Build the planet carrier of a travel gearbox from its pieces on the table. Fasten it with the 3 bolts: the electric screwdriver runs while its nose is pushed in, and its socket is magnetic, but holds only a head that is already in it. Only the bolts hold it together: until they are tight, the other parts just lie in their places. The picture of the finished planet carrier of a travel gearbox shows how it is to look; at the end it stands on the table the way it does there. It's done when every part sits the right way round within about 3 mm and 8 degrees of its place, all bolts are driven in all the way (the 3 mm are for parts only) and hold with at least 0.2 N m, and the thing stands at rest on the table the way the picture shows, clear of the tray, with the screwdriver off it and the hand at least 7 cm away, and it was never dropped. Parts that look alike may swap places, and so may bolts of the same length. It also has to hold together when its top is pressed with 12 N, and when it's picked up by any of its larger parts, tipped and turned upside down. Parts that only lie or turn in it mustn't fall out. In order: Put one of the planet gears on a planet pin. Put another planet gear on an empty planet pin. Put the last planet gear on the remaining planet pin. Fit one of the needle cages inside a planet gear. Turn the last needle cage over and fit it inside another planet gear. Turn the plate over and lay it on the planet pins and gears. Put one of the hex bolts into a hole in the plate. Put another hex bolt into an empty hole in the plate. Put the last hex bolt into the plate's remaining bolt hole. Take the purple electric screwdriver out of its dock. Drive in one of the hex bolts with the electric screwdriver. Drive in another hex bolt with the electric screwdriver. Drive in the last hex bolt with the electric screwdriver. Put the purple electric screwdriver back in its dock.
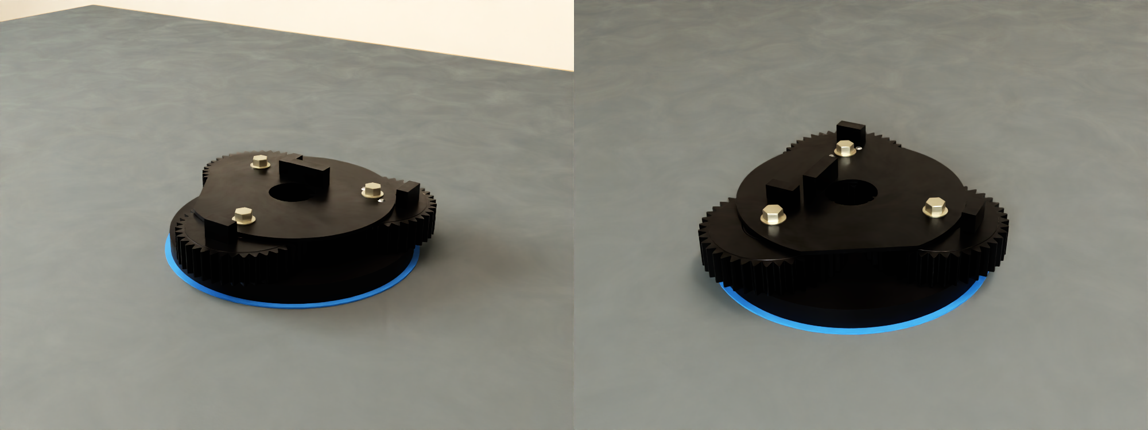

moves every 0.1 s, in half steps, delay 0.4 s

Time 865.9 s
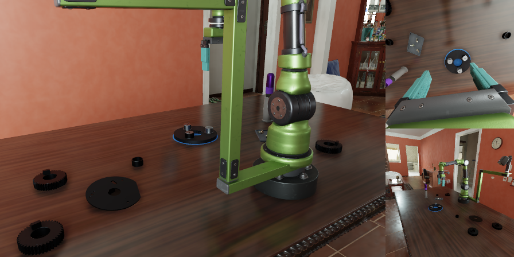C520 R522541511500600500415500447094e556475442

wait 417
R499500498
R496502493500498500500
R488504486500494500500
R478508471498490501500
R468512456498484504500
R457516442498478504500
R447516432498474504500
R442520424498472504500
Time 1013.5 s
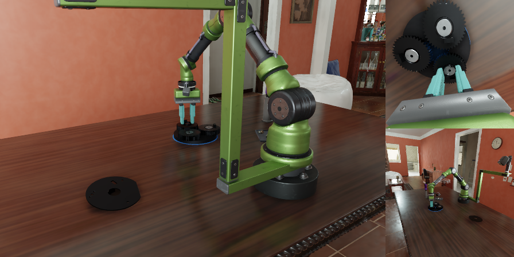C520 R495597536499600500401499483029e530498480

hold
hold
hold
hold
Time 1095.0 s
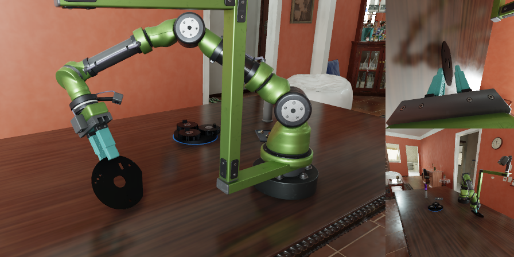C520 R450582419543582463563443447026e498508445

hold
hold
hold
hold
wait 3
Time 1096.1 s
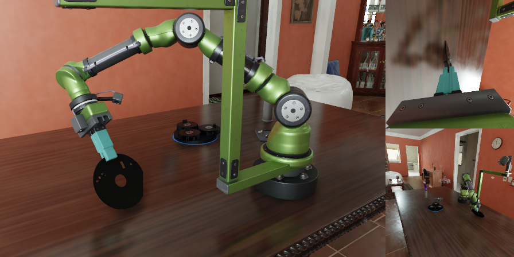C520 R450582419544582463562442447002e498508445

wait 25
R500496500
R500488500
R499470503
R502448503502502496500
R504444517510510493500
R510458532525520491500
R513478544536526485500
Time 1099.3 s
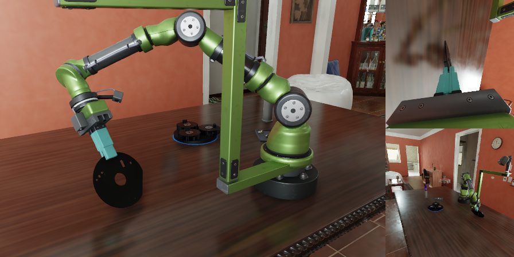C520 R450579419543583464563444446002e499507445

R516492552542530484500
R517500558544534487500
R517504558545536489500
R518506560545536489500
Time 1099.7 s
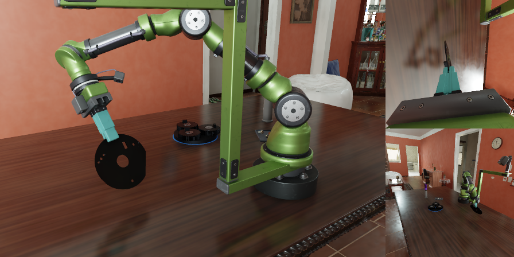C520 R451570424544585471554449433002e501503444

R517504558547536490500
R516504559549536494500
R516506559548534497500
R518508560548534499500e504496495
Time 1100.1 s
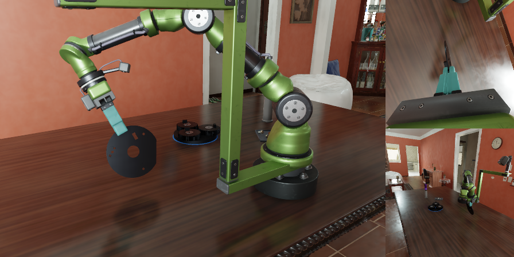C520 R455571437547588489528473408002e503501441

R517506558548534499500e503496505
R517506558549534501500
R517508558549534505500e502498499
R517506558549534508500
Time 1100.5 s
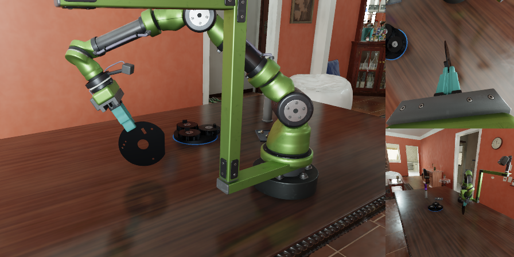C520 R459572452549586510498513401002e504499438

R517506558549534508500e500500507
R515508555547530509500
R515510550546528510500
R513512542538524510500
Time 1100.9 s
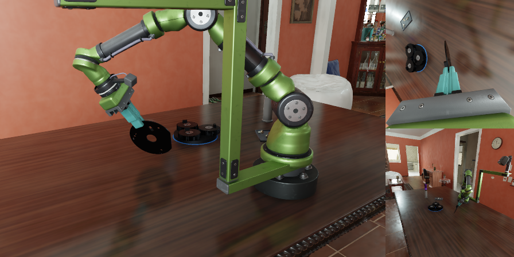C520 R462574463551582526475543413002e505498438

R511520534530516509500
R506522523521510505500
R504522509508506502500
R501516502
